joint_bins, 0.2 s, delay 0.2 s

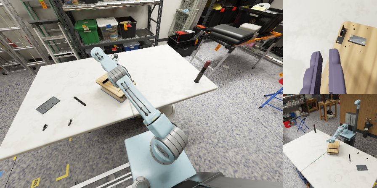R joints -23 67 -15 34 -95 156 -122, 662 92 201, -36 -73 -58, -89 45 0, 11. Torso joints 451. Base. Camera 10 159 672, 59 -21 -78, -34 -94 0

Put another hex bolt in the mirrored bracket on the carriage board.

128 130 126 125 127 131 124 39 128 127 169 128
